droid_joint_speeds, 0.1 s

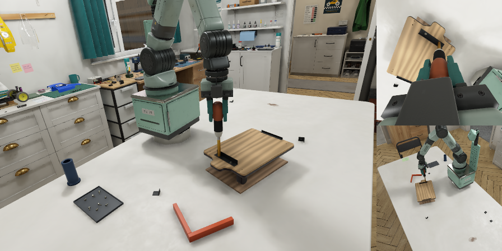R joints 5 25 -18 122 13 35 30, 370 -169 231, 0 0 -100, -89 -46 0, 34. Camera 717 -763 517, -57 71 -41, 80 59 -8

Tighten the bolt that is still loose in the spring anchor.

[-0.01, -0.01, 0.00, -0.01, -0.01, 0.02, 0.01, 1.00]
